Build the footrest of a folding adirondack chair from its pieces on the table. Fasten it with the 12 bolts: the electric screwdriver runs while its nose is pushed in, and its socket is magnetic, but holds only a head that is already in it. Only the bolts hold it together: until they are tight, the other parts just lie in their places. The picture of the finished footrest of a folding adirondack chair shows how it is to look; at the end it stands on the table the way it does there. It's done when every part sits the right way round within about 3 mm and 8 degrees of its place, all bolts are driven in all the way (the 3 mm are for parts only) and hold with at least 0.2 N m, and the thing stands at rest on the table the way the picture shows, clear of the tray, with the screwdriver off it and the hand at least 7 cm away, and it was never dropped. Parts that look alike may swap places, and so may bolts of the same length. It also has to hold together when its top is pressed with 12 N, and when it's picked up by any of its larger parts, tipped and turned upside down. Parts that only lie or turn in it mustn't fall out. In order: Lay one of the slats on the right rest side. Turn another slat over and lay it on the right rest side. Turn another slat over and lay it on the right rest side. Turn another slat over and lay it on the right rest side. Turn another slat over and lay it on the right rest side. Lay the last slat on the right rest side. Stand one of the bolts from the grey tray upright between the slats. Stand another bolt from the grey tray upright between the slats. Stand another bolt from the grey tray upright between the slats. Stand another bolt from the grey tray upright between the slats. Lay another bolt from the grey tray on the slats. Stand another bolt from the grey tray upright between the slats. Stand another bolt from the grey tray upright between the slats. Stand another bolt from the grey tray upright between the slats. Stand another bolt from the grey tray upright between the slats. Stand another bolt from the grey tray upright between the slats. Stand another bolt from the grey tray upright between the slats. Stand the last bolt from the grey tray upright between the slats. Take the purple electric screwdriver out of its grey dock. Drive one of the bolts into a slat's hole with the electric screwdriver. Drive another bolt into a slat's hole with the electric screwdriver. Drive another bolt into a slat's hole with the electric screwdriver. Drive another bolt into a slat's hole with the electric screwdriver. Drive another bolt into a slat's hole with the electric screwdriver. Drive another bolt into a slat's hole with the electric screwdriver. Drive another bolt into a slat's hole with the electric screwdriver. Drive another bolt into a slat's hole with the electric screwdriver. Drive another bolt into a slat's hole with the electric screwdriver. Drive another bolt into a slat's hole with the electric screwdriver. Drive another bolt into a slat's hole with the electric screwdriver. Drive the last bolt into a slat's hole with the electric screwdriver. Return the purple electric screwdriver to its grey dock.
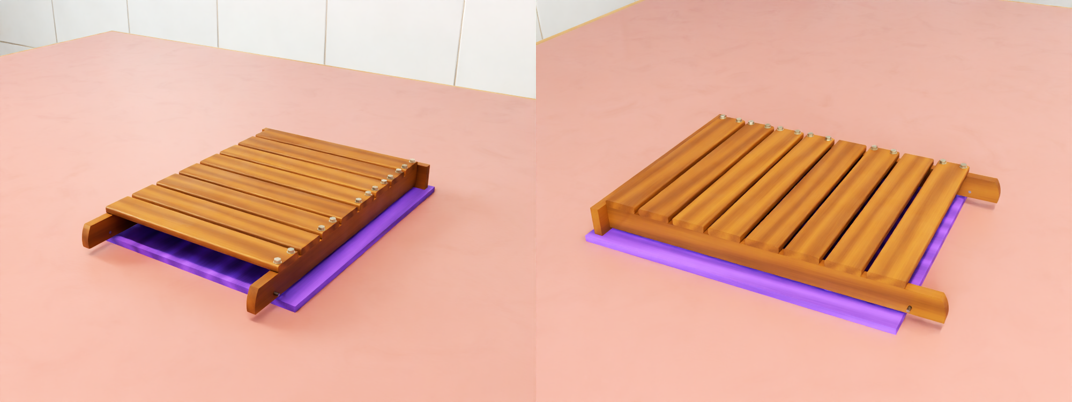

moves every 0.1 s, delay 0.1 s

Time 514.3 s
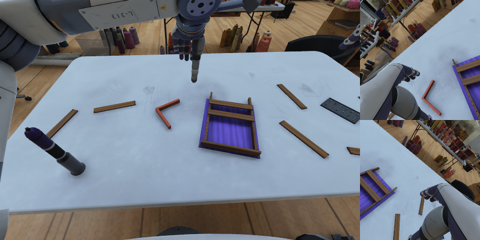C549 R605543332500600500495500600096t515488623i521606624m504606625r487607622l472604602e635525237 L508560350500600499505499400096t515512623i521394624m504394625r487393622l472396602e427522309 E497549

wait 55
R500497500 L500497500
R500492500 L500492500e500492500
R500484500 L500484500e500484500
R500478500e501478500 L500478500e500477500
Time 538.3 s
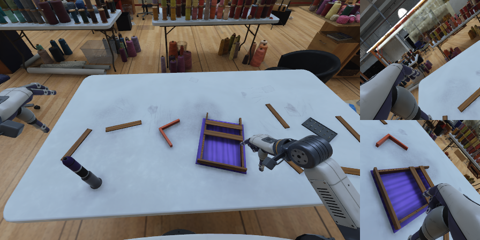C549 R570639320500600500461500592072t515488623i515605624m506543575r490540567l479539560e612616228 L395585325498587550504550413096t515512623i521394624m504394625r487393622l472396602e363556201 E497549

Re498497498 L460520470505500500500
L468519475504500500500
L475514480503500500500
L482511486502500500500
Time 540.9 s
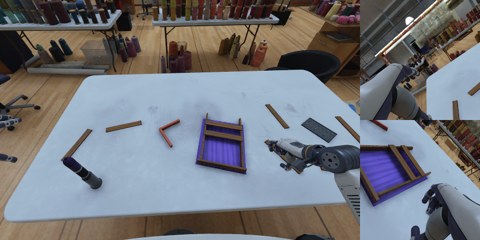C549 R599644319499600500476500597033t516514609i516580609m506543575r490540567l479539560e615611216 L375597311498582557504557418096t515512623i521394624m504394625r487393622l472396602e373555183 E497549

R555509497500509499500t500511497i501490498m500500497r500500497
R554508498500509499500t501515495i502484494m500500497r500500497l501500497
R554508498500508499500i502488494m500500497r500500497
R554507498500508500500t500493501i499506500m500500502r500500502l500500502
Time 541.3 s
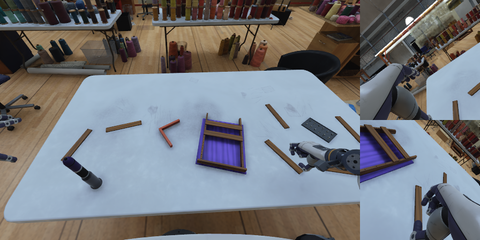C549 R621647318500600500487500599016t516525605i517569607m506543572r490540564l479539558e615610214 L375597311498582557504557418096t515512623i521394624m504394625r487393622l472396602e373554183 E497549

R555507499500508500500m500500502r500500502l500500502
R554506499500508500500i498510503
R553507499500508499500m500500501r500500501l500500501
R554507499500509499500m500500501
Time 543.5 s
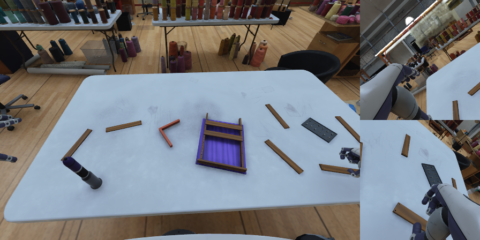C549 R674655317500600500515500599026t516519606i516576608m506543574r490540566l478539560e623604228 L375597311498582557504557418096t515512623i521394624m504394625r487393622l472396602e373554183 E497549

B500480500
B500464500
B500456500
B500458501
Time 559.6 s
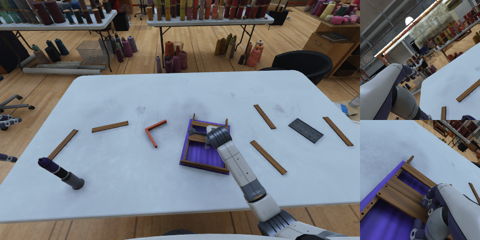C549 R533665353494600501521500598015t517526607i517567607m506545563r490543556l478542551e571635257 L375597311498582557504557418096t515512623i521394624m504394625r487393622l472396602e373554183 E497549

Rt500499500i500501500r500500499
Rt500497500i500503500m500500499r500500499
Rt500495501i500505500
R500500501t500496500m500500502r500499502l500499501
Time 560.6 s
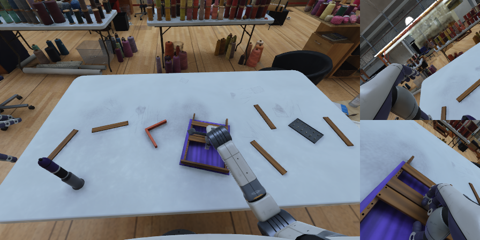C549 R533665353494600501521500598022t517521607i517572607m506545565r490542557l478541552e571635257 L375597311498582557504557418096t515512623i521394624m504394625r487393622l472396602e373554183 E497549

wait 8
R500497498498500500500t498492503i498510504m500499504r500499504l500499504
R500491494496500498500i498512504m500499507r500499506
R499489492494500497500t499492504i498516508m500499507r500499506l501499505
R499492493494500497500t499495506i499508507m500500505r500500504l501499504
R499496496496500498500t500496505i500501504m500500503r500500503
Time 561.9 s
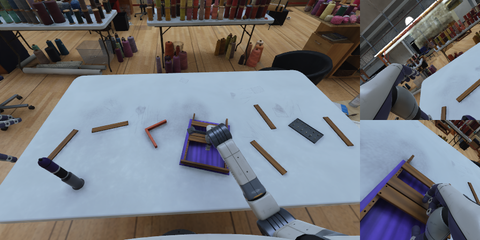C549 R533662351496600496521504598036t515513610i515584612m506543571r490540563l478540556e570635259 L375597311498582557504557418096t515512623i521394624m504394625r487393622l472396602e373554183 E497549

R500501498t500498503l500500502
R500504498i501497500
R500504497
R499504497i500498500
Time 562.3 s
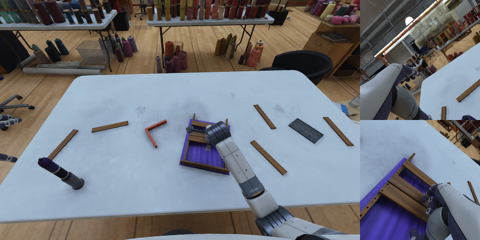C549 R533662349498600493521507597040t515510615i515586616m506543574r490540566l479539559e570635260 L375597311498582557504557418096t515512623i521394624m504394625r487393622l472396602e373554183 E497549

R499504496i500497500
R499504496
R499504495i501497501
R500504496i501497501e503500499
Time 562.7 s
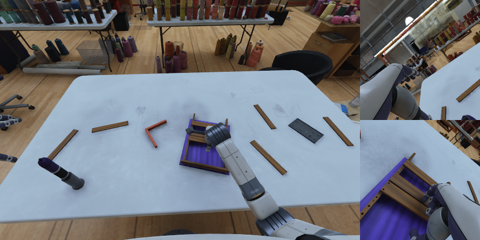C549 R533662348498600494521506598040t515509615i515586616m506543574r490540566l479539559e570635258 L375597311498582557504557418096t515512623i521394624m504394625r487393622l472396602e373555183 E497549

R500504496i501496501
R500504497
hold
hold
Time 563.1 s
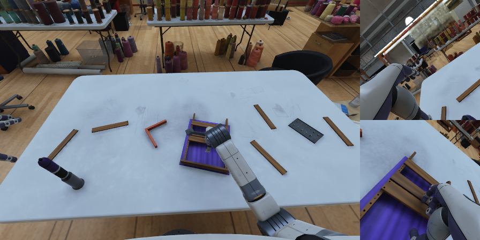C549 R533662347498600494521507598039t515509615i516583617m506543574r490540566l479539559e571635258 L375597311498582557504557418096t515512623i521394624m504394625r487393622l472396602e373554183 E497549

R500501501
R501498501i499499500
R501493502i499500499
R509488504t501505493i500497493
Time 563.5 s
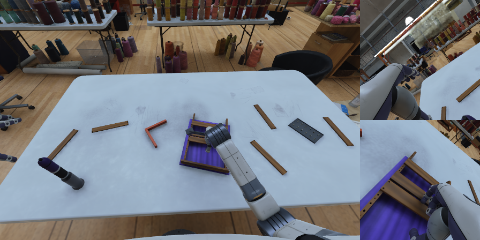C549 R533661348498600493521507597038t515509615i515582616m506543574r490540566l479539559e571635259 L375597311498582557504557418096t515512623i521394624m504394625r487393622l472396602e373554183 E497549

R521485509502500499500i501497493
R532483513503500499500t501505493i501497493
R537483516504500499500t501504497i501497497
R534485515503500500500t500502499i500499500
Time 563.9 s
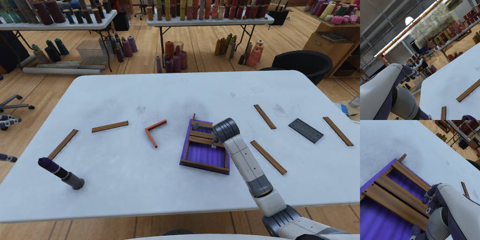C549 R542656351499600496521505598031t516515607i516578608m506543574r490540566l479539559e575634260 L375597311498582557504557418096t515512623i521394624m504394625r487393622l472396602e373554183 E497549

R528489512503500500500t500505499i500496499m500500499r500500499l500500499
R521492509t500509498i501492497m500500497r500500497l500500497
R514495506t501510498i502490497
R509497504501500499500t500498501i500502501m500500502r500500502l500500501
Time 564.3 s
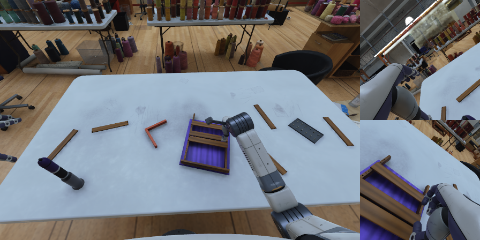C549 R553651356499600499521501598017t516524605i517570606m506543571r490540563l479539557e581631262 L375597311498582557504557418096t515512623i521394624m504394625r487393622l472396602e373554183 E497549

R505499502t500494501i499506502r500500503
hold
R501500501l500500501
hold
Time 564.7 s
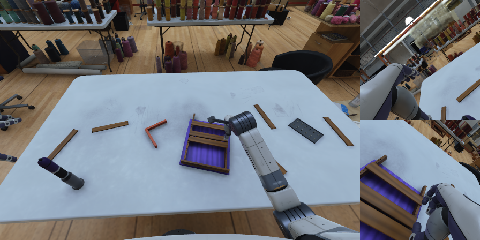C549 R554651357500600500521500598026t516519606i516575608m506543574r490540566l479539559e582631262 L375597311498582557504557418096t515512623i521394624m504394625r487393622l472396602e373554183 E497549

hold
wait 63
L501499501500500498500
L504497502500500496500
L507495504500500493500
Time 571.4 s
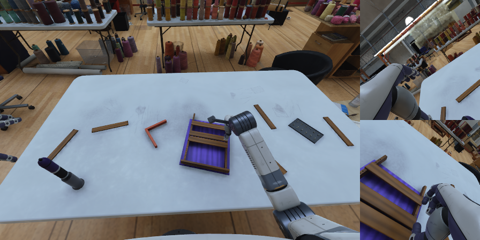C549 R554651357500600500521500598026t516519606i516575608m506543574r490540566l479539559e582631262 L375596311500582557506557418096t515512623i521394624m504394625r487393622l472396602e373554183 E497549

L511492506500500489500
L514490508500500485500
L518488510500501481500
L522485512499501478500
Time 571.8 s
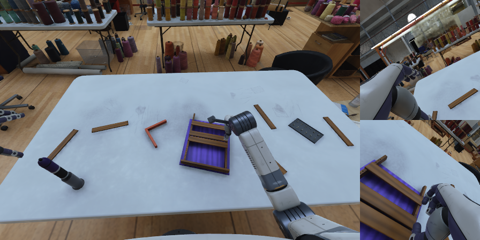C549 R554651357500600500521500598026t516519606i516575608m506543574r490540566l479539559e582631262 L381592314516581557516555418096t515512623i521394624m504394625r487393622l472396602e371550186 E497549

L526483513498500474500
L530481515498500470500
L533479516497500466500
L536478517495500463500
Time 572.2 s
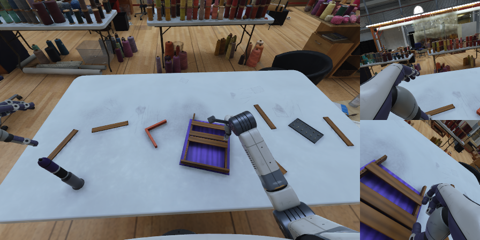C549 R554651357500600500521500598026t516519606i516575608m506543574r490540566l479539559e582631262 L394585319546570554535542416096t515512623i521394624m504394625r487393622l472396602e367545194 E497549

L539477518493500459500
L541476518492500456500e490486530
L541475519490499452500e490489532
L540475519487499449500e491495533
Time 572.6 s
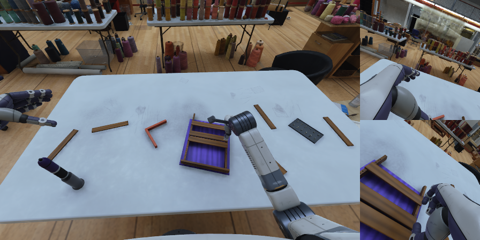C549 R554651357500600500521500598026t516519606i516575608m506543574r490540566l479539559e582631262 L409576325576543549550512414096t515512623i521394624m504394625r487393622l472396602e364541202 E497549

Re503499500 L538476519485498447500e491500533
L535476519482498444500e492503534
Re502503501 L530481518479498442500e493508532
R500499500 L525480519477497440500
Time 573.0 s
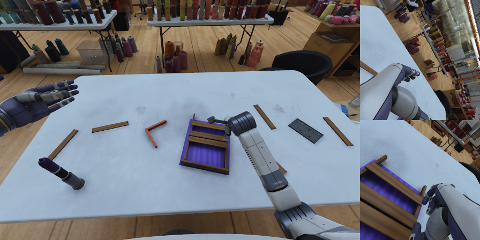C549 R554652357500600500521500598026t516519606i516575608m506543574r490540566l479539559e583630262 L425563334586484549536451421096t515512623i521394624m504394625r487393622l472396602e359541218 E497549

L519487518474496438500e495517529
L514490518473495437500
L508498517471495437500
L503505516469495437500
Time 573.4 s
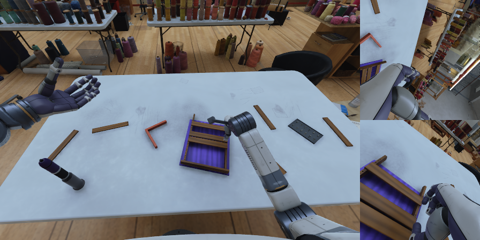C549 R554652357500600500521500598026t516519606i516575608m506543574r490540566l479539559e583630262 L429559341555447564488419443096t515512623i521394624m504394625r487393622l472396602e358547227 E497549

L499511514468494437500e500525514
L496517511468493437500e500528510
Re500502501 L494522507468492439500e501531505
L492525504468492440500e502531499
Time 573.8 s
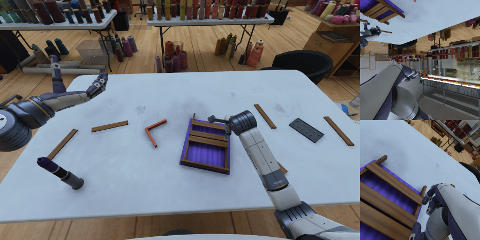C550 R554649357500600500521501598026t516519606i516575608m506543574r490540566l479539559e583630263 L427561347500458591422443473096t515512623i521394624m504394625r487393622l472396602e358556233 E497549

L489534500465490435500e504535494
L486546496460487426500e505545488
L485543492460486427500
L489536488467487439500e506530482
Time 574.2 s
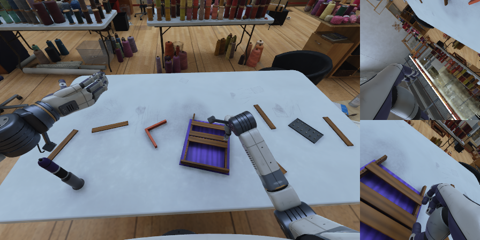C549 R554651357500600500521500598026t516519606i516575608m506543574r490540566l479539559e583630262 L422578346474515595404508473096t515512623i521394624m504394625r487393622l472396602e359571230 E497549

L494526487474489452500
L495524485476490456500
L495521485478490460500
L495519485479490463500
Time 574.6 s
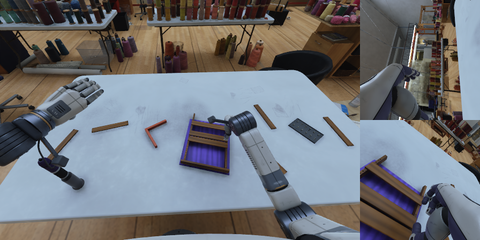C549 R554651357500600500521500598026t516519606i516575608m506543574r490540566l479539559e583630262 L421588341483555582424546453096t515512623i521394624m504394625r487393622l472396602e361577226 E497549

L496515485482490467500
L496512486484491471500e506509484
L497510487486492475500
L497508489488493479500
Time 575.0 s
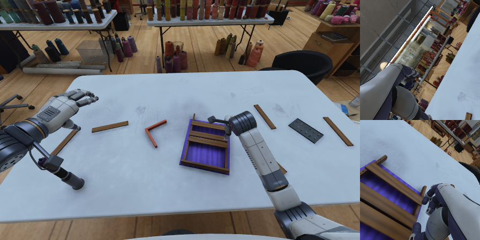C549 R554651357500600500521500598026t516519606i516575608m506543574r490540566l479539559e583630262 L420595334505578563459559430096t515512623i521394624m504394625r487393622l472396602e364583217 E497549

L497506490491494483500e503503489
L498504493493496488500
L499503495495498492500
hold
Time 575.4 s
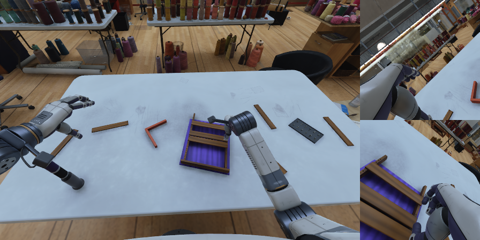C549 R554651357500600500521500598026t516519606i516575608m506543574r490540566l479539559e583630262 L419597331517582555474557422096t515512623i521394624m504394625r487393622l472396602e365583214 E497549

L500501499499499499500
L500500500
hold
hold
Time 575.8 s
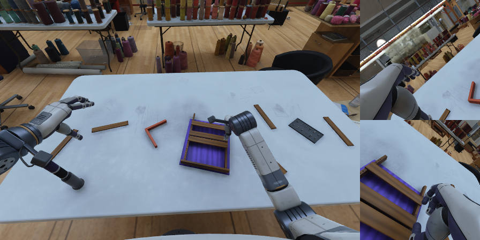C549 R554651357500600500521500598026t516519606i516575608m506543574r490540566l479539559e583630262 L419597330517582554476557421096t515512623i521394624m504394625r487393622l472396602e365583214 E497549

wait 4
R499500500
R496500499500496500500
R491501497500492500500
R485501494500486500500
R479501492500481500500
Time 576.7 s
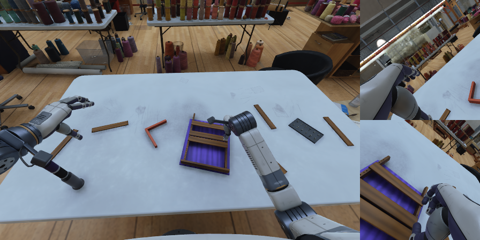C549 R552651356500600500516500599026t516519606i516575608m506543574r490540566l479539559e583630262 L419597330517582554476557421096t515512623i521394624m504394625r487393622l472396602e365583214 E497549

R476501491500477500500
R476501490500476501500
R476501490500476501500
R475501490500475501500
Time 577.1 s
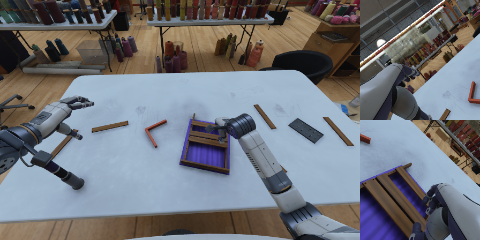C549 R543651353500600500484500599026t516519606i516575608m506543574r490540566l479539559e588629261 L419597330517582554476557421096t515512623i521394624m504394625r487393622l472396602e365583214 E497549

R475501491500475500500
R475501491500476500500
R476502490500476500500
R476503490500476501500
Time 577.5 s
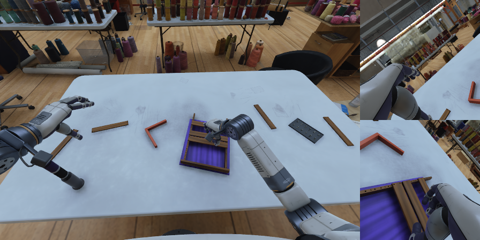C549 R532652349500600500452500588026t516519606i516575608m506543574r490540566l479539559e591626264 L419597330517582554476557421096t515512623i521394624m504394625r487393622l472396602e365583214 E497549

R476503490499476501500
R475503490499476501500
R475502490500476500500
R475503489500476500500
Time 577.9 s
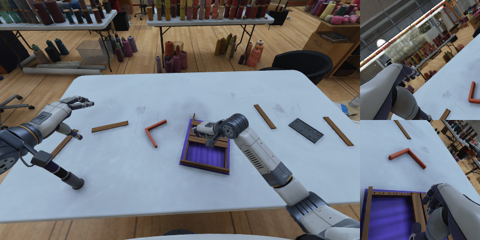C549 R524653345500600499429500570026t516519606i516575608m506543574r490540566l479539559e591625267 L419597330517582554476557421096t515512623i521394624m504394625r487393622l472396602e365583214 E497549

R475502489500475500500
R475502489500475501500
R475501490500476501500
R474501490500476500500
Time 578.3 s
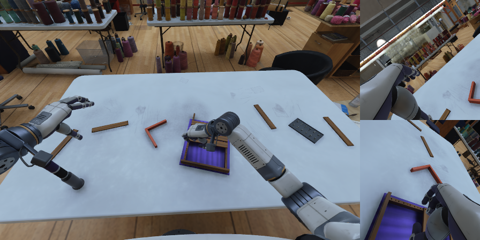C549 R513654340500600500408500539026t516519606i516575608m506543574r490540566l479539559e588623275 L419597330517582554476557421096t515512623i521394624m504394625r487393622l472396602e365583214 E497549

R474500490500476500500
R475501490499476500500
R476501490499476500500
R476502491500476500500
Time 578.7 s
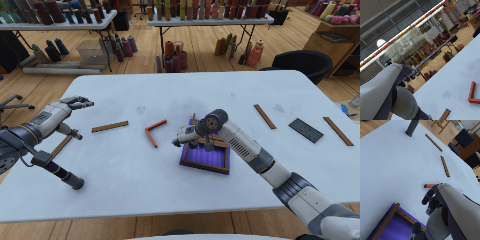C549 R504654337500600500401500511026t516519606i516575608m506543574r490540566l479539559e584621280 L419597330517582554476557421096t515512623i521394624m504394625r487393622l472396602e365583214 E497549

R475502490500475501500
R475502490500476500500
R477502490500477500500
R480502492500480500500
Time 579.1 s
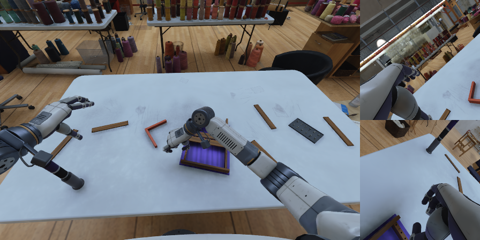C549 R493655332500600500404501473026t516519606i516575608m506543574r490540566l479539559e574619289 L419597330517582554476557421096t515512623i521394624m504394625r487393622l472396602e365583214 E497549

R484501493499484500500
R487501495499488500500
R491501497500492500500
R494501498500494500500
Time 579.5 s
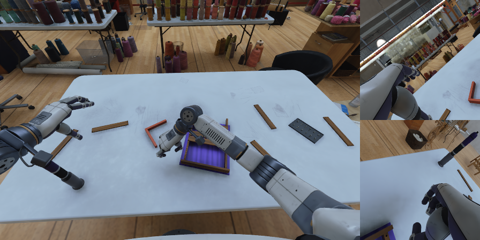C549 R488656330500600500411500455026t516519606i516575608m506543574r490540566l479539559e568617292 L419597330517582554476557421096t515512623i521394624m504394625r487393622l472396602e365583214 E497549

R497500499
R498500500500498500500
hold
R500500500
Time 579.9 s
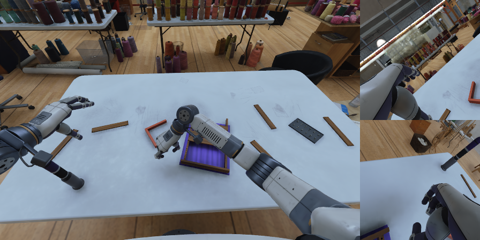C549 R486656330500600500413500450026t516519606i516575608m506543574r490540566l479539559e566617293 L419597330517582554476557421096t515512623i521394624m504394625r487393622l472396602e365583214 E497549

hold
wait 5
B500498500
B500492500
B500483500
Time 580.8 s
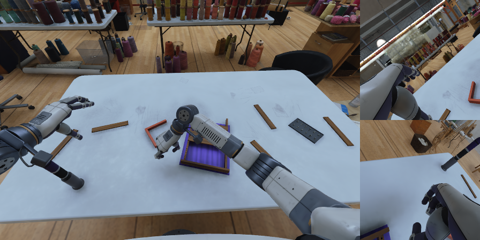C549 R486656330501600500413500450026t516519606i516575608m506543574r490540566l479539559e567617294 L419597330517582554476557421096t515512623i521394624m504394625r487393622l472396602e366583214 E497549

L502499500500500500500 B500474500
B500466501
B500458501
B500451501
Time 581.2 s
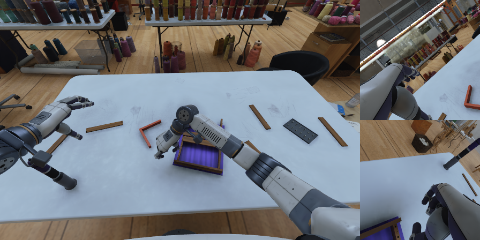C549 R486656330501600500413501450026t516519606i516575608m506543574r490540566l479539559e566617294 L419597330517582554476557421096t515512623i521394624m504394625r487393622l472396602e365583214 E497549

L501500500 B500444501
B500439501
B500435501
B500432500
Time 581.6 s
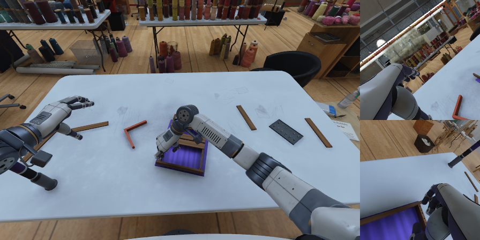C549 R486656330501600500413501450026t516519606i516575608m506543574r490540566l479539559e567617294 L419597330517582554476557421096t515512623i521394624m504394625r487393622l472396602e365583214 E497549

B500430501
B500429501
B500428501
B499428501
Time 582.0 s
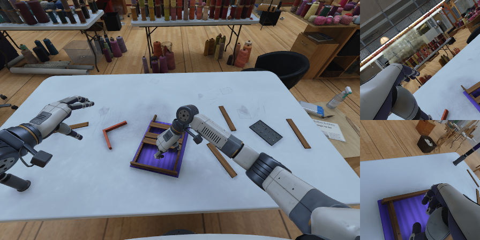C549 R486656330501600500413500450026t516519606i516575608m506543574r490540566l479539559e570617294 L419597330517582554476557421096t515512623i521394624m504394625r487393622l472396602e369583214 E497549

B499431501
B500433501
B500438501
B499442501
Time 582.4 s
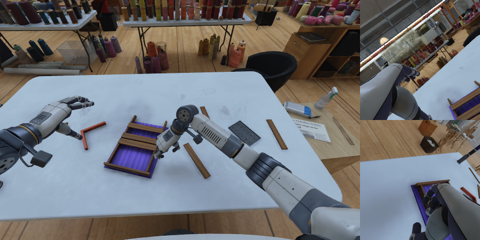C549 R486656330500600500413500450026t516519606i516575608m506543574r490540566l479539559e565617294 L419597330517582554476557421096t515512623i521394624m504394625r487393622l472396602e364583214 E497549

B499448500
B500455500
B500461501
B500470501
